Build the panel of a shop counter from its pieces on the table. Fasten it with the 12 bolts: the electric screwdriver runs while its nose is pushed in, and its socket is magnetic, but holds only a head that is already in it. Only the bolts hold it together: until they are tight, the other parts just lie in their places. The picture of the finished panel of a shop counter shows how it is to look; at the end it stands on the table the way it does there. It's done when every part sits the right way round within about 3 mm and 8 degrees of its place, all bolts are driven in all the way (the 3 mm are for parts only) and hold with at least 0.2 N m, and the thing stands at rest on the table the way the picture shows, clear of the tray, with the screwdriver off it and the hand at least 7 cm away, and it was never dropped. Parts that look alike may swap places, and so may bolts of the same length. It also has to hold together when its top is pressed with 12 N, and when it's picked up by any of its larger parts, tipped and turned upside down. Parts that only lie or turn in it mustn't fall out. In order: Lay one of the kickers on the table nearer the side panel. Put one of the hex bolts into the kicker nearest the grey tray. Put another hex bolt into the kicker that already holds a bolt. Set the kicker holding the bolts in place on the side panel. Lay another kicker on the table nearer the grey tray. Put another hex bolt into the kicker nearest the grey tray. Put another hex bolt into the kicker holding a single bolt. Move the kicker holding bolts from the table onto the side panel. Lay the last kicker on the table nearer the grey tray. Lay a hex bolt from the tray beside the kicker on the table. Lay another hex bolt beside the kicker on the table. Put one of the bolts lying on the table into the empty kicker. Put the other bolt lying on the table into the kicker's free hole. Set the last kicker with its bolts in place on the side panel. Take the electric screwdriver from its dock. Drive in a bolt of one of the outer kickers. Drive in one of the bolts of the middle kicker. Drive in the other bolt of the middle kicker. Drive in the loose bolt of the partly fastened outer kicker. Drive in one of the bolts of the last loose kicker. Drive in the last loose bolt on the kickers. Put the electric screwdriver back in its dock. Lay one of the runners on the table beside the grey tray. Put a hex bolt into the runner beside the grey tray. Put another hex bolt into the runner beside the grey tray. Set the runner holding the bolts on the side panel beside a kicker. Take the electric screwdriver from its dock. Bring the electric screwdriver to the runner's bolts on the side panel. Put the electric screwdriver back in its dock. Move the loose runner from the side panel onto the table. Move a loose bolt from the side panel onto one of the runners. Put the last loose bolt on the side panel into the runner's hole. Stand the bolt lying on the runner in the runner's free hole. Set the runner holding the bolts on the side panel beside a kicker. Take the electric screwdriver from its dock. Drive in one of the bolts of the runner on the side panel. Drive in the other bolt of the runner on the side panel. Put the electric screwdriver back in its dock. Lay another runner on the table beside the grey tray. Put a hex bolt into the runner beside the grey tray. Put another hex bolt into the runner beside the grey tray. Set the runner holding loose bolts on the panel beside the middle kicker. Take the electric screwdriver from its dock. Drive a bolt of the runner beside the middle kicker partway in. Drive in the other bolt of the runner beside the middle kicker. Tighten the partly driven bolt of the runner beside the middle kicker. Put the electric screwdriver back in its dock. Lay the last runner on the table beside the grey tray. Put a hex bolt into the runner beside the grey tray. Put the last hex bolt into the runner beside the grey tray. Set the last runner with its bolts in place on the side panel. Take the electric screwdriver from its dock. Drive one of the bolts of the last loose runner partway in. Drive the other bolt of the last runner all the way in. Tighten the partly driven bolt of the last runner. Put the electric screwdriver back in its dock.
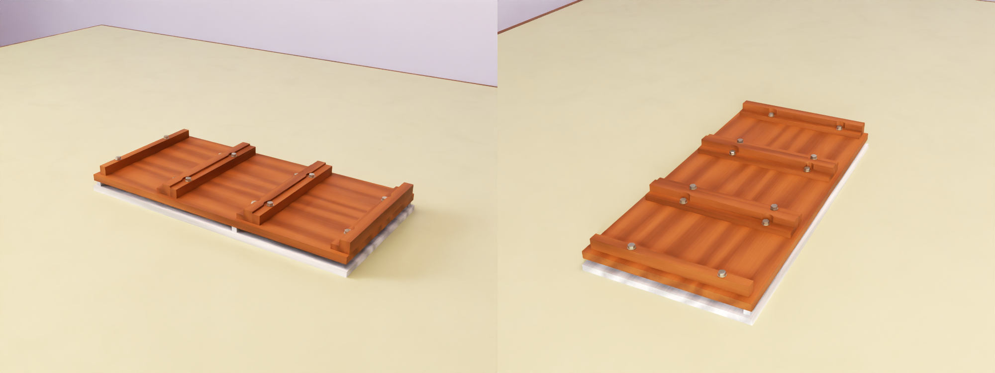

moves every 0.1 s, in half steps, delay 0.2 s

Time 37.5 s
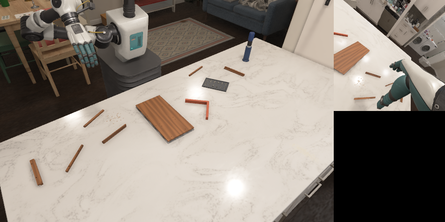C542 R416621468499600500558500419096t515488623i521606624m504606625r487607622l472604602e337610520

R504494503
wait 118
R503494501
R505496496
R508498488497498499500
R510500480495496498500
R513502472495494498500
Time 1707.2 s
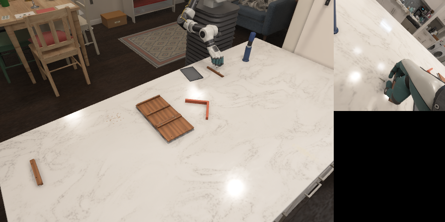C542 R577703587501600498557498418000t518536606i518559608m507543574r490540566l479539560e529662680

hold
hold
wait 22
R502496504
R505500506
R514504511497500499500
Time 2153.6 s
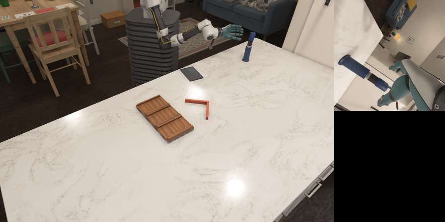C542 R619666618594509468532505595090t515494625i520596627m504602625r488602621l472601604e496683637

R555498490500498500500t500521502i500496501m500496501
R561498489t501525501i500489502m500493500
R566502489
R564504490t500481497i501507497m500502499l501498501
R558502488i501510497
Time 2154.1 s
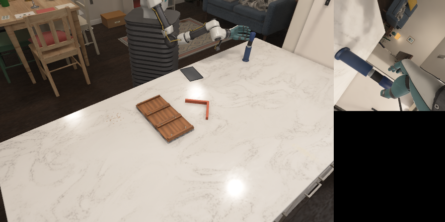C542 R633667615595509469531505595057t516520627i520589628m504595626r488600621l472600605e509677637

R551500487t499478498
R542502487l500501500
R533502487l500501500
R526500490l500501500
R518498492
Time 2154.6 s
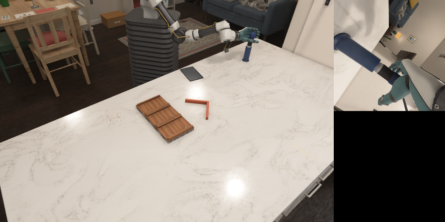C542 R645668612595509469531505595089t515495625i521599625m504599625r488600621l472599605e520669635

R513498494
R506498495
hold
hold
hold
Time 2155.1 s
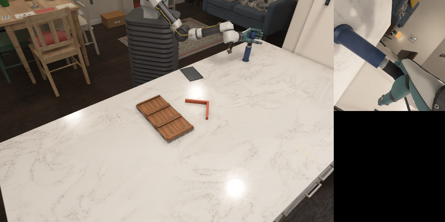C542 R649669610595509469531505595089t515495625i521599625m504599625r488600621l473598606e523665634

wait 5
Rt501501500i500495501m500499500
Rt506514502i500473497m500488500r500493501
Rt513537498i499444473m501453481r500463494l501482505
Rt516556487i499449446m501443455r502439465l505450495
Rt511549482i499476447m501460444r502449442l506439467
Rt507530484r502476450l504462444
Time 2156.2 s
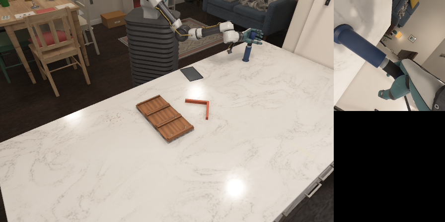C542 R649669610595509469531505595003t527530623i521543598m505553606r488560613l474575612e523666634

Rt502517487i500502487r501497475l499490457
Rt501508493i500504487m500501490r500502489l499502482
Rt501507495i501506488m500502490r500503489l501503491
Rt501506495i501506486m499503489r500504489l502504491
Rt501503498i501508487m499504489r500505488l502505491
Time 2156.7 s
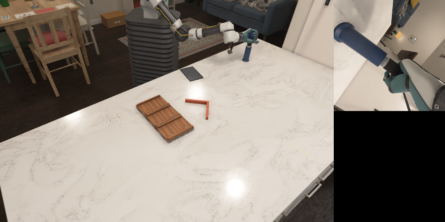C542 R649669609595508469531505595000t534560606i520537574m506537573r491533569l477533563e523665633

Rt500503498i500509486m499505488r499506488l502506491
Rt500503498i500510486m500505488r499507487l503505493
Ri500510485m500506487r499508487
Rm500507487r499509486l503506494
Rt499503498i501510485m499508486r499510487l503507494
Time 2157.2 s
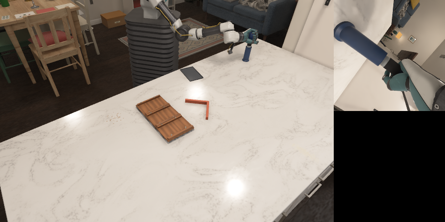C542 R649668609595507469530506595000t535561604i520537571m506535571r491531566l476535556e523665633

hold
Rl504508494
Ri500510486
Rr498510488l504509494
hold
R495492509
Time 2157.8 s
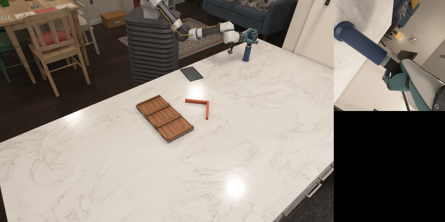C542 R649668609595507469530506595000t535562604i520536570m506535570r491531565l477534555e523665633

R495482509l505509495
R495460509
R493438508
R494420505i499510485m498508487
R496410502
R496410495504500503500l506510495
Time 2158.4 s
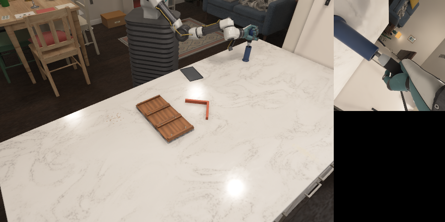C542 R648657609595507469530506595000t535562604i520536570m506535570r491530565l477534555e524665633

R493414490503498505500
R481438474501496506500
R469462457501492506500r497510489
R454500435500488504500l507511496
R447522419501484502500
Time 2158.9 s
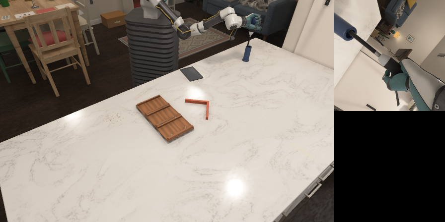C542 R644643603596511473527506596000t535562604i520536570m506535570r491530565l477534555e525659627

R443538416501484502500
R448536425502486499500
R458528449501488497500r498511489
R469518466501492497500
R480506485
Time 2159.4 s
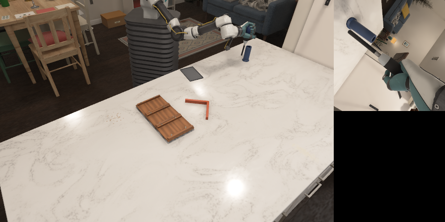C542 R634651586598510483516505599000t535562604i520536570m505535570r491530565l477534555e515655610

Rl507511497
R496496502
R499496503501500502500
hold
hold
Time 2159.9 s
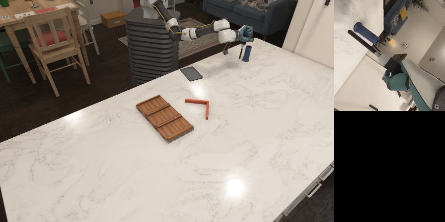C542 R631653584598509485514505599000t535562604i520536570m505535570r491531565l477534555e514655608

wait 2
Rr499511489
B500498499
Rl507512497 B499493498
B498488496
Rm499509488 B497483494
B497478492
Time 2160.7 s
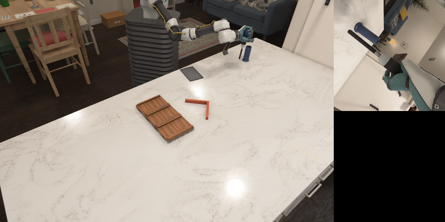C542 R630653581598510485515505599000t535562604i520536570m505535570r491531565l477535556e512655606

B496474491
B496470490
Ri500509485r498510489 B495466488
B494461486
Rl507512497 B493458486
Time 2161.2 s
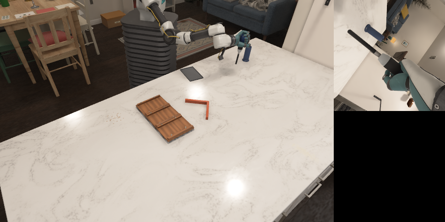C542 R620653562598510481519505598000t535562604i520536570m506535570r491531565l477535556e503655591

B493454484
B493452483
B492449482
Rm498508487 B492448482
B491446481
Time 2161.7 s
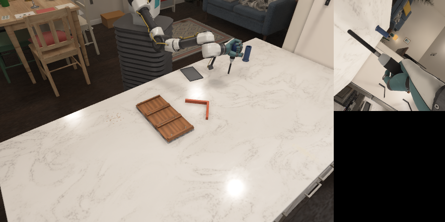C542 R600653532596510475524504597000t535562604i520536570m506535570r491531565l477535556e486655568

B491445481
B491444481
Rm499508487r498510489 B492444481
B491445481
Ri501509484 B491446481
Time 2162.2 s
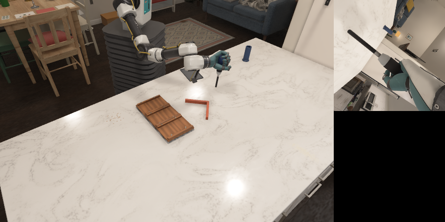C542 R575653497595509469531504595000t535562604i520536570m505535570r491531565l477535556e463655540

B491446481
B492447482
B492450483
B493453484
Ri500509484 B493455484
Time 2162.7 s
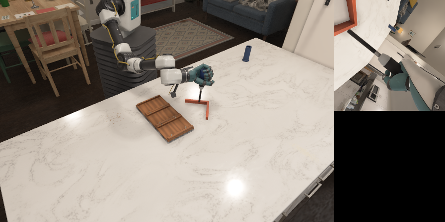C542 R549653465592509463537504593000t535562604i520536570m505535570r491531565l477535556e440655516

Rl507512498 B494459485
B494463487
B495466489
B496470490
B496474491
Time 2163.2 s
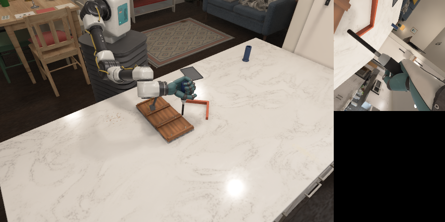C542 R527653442590509458542504591000t535562604i520536570m505535570r491531566l477535556e422655499

Rm499508486 B497479492
B498484494
Ri499509484 B498489496
B499494498
hold
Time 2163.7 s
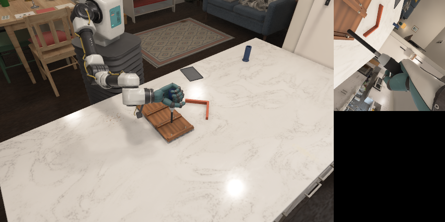C542 R516653431589510456544504590000t535562604i520536570m506535570r491531566l477535556e412655490

hold
hold
hold
hold
hold
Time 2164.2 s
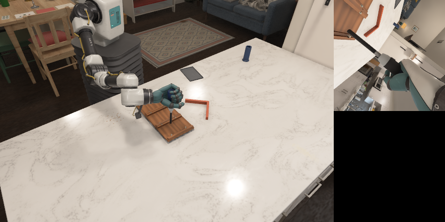C542 R516653430589510455544505589000t535562604i520536570m506535570r491531566l477535556e412655490

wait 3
Rr498510488
hold
Rl508512497
hold
hold
Ri500510485
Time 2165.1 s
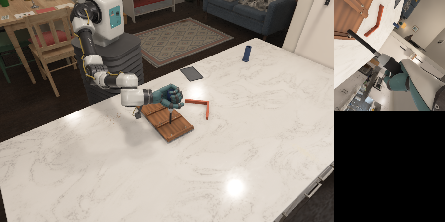C542 R516653430589510455544504589000t535562604i520536570m506535570r491531565l477535555e412655490

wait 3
R498496501
R499502494
R498506486l508513498
R497510479500498500500m498508487
R496508478
R496506482498498501500r498511489
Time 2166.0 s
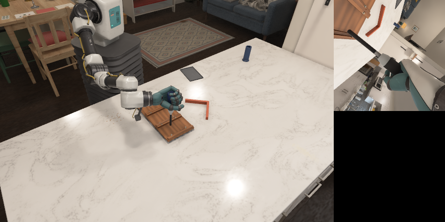C542 R516655427589509456544504590000t535562604i520536570m505535570r491531565l477535555e413652489

R497502488
hold
hold
hold
hold
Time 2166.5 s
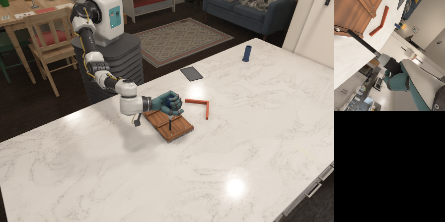C542 R515656424590509457543505590000t535562604i520536570m505535570r491531565l477535556e415649487

Ri501510485
Rm499509487
hold
hold
hold
hold
hold
hold
Ri500510485
Rl508513498
hold
hold
hold
Rr499510489
hold
hold
hold
hold
hold
hold
Rr498510489
hold
hold
hold
hold
Rm499509488
hold
hold
hold
hold
Rm499508487
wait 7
Ri499510485
hold
hold
hold
Ri500510485
R501498502
R504500503497500499500
R506502504495500498500
R506502504493500499500
R504500503r498510489
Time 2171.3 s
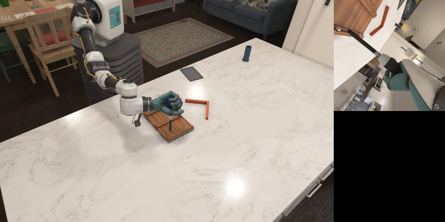C542 R516657424590508456543506590000t535562604i519536570m505535570r491531565l477535556e416648487

R502498504496500502500
R499496503498500501500i501510485
hold
R499494503
Rm499508486
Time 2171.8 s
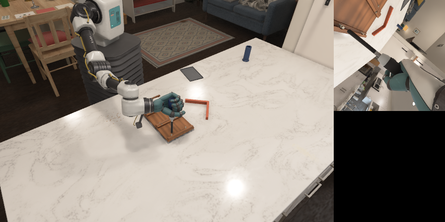C542 R517658424590505456543509590000t535562604i520536570m506535570r491531565l477535556e417648488

hold
hold
hold
hold
hold
hold
hold
hold
hold
hold
Rm499508487
hold
hold
hold
hold
hold
hold
Ri500510486
Rr498510488
hold
hold
hold
hold
Ri500510485
hold
hold
hold
hold
hold
hold
hold
hold
hold
hold
Rm498508487r499510489
hold
hold
hold
hold
Rr498510489
hold
Rm499508487
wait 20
Ri500509485
hold
hold
hold
hold
hold
Rm500508487
hold
hold
hold
hold
Rm499508487
hold
hold
Rm498508487r498510489
hold
hold
hold
hold
hold
hold
hold
hold
Ri501509484
hold
hold
hold
Rl508513499
hold
hold
Ri500509485
hold
hold
hold
Rl508513498
hold
hold
hold
hold
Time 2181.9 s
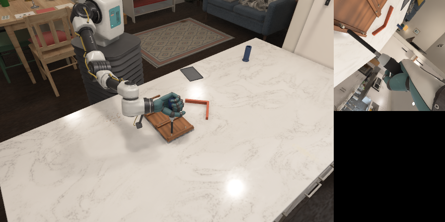C542 R517658424590505456543509590000t535562604i519536570m505535570r491531565l477535556e417648488

hold
hold
Rm499509487
Ri499510485
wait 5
Ri500509485
hold
hold
hold
hold
R497496504500502500500i501509485
R496496502500506500500
R496496500501512502500
R496494500499514503500
R496494502498514501500
R496494502500510500500
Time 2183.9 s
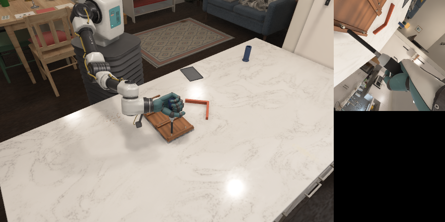C542 R517658423587506451549509587000t535562604i520536570m505535570r491531565l477535556e415651489

R497494504500506500500
hold
hold
hold
hold
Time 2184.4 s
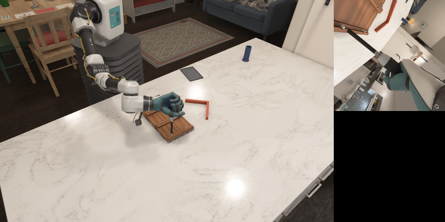C542 R516658422584505446553509584000t535562604i520536570m505535570r491531565l477535556e413654490

hold
R499494503
Ri500510485
hold
hold
hold
hold
Rr499510488
hold
hold
hold
hold
hold
Rr498510489
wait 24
Rm500508487
hold
hold
hold
Rm499508487
hold
hold
hold
hold
Rm498508487
hold
hold
hold
hold
Rl508513497
hold
hold
hold
hold
Rl508513498
hold
hold
hold
hold
Rm499508487
hold
hold
Rr498511490
R499498503
R499502503
R499506503
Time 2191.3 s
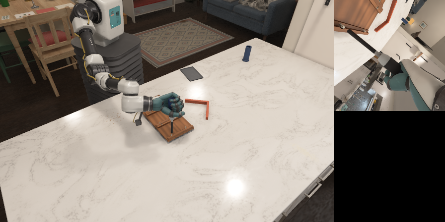C542 R516658422584505446553509584000t535562604i520536570m505535570r491531566l477535556e413654490

R499508503r498510489
R499508503
R499504503
R499500503
R500500504
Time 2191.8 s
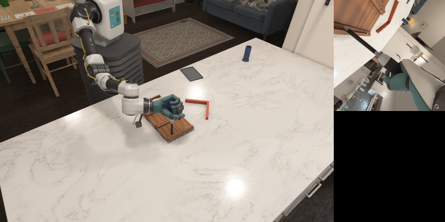C542 R516661422584505446553509584000t535562604i520536570m505535570r491531566l477535556e414654490

hold
R499502503
hold
hold
R500500504500500500500
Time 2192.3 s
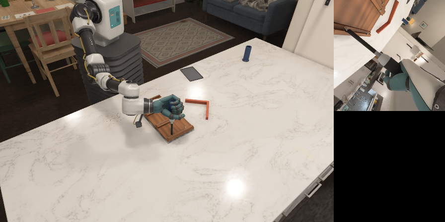C542 R516661422584506446553509584000t535562604i520536570m505535570r491531565l477535556e414653490

hold
hold
hold
hold
hold
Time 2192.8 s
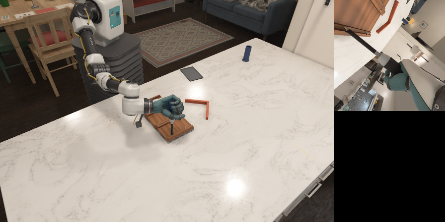C542 R516661422584506446553509584000t535562604i520536570m505535570r491531565l477535556e414653490

Rm500508487
R497502504r498510488
R499506503
hold
R502506504
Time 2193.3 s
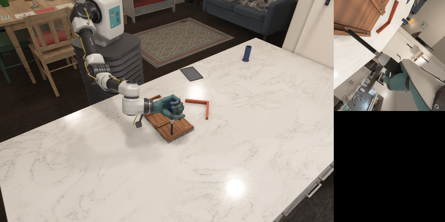C542 R516661422584506446553509584000t535562604i520536570m506535570r491531565l477535556e414653490

R501506502r499510489
R501508502m499508487
hold
hold
R500506504
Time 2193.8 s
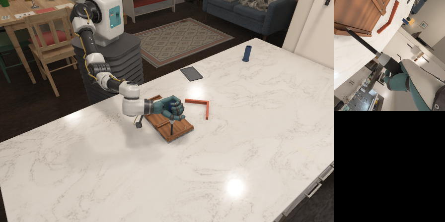C542 R517662421584507447553509584000t535562604i520536570m506535570r491531565l477535556e415652490

hold
R500506504
Rm498508487
R500506504
R500506504
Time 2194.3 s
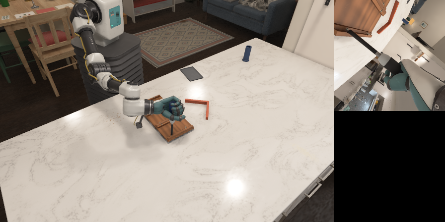C542 R517663421584507446553509584000t535562604i520536570m506535570r491531565l477535556e415652490

hold
hold
hold
hold
hold
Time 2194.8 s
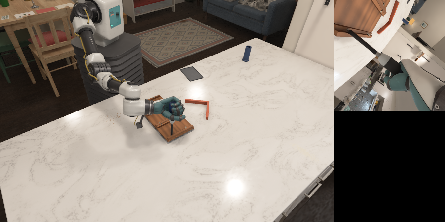C542 R517663421584507447553509584000t535562604i520536570m505535570r491531565l477535556e416652490

Rr498510489
hold
hold
hold
R499506503
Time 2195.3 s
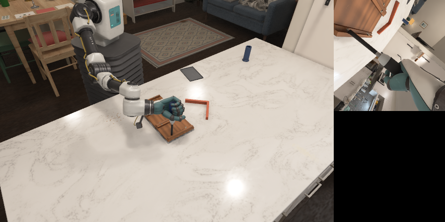C542 R517663421584507447553509584000t535562604i520536570m505535570r491531565l477535556e416652490

R499508503m499509487
hold
hold
R500506504
R500508504
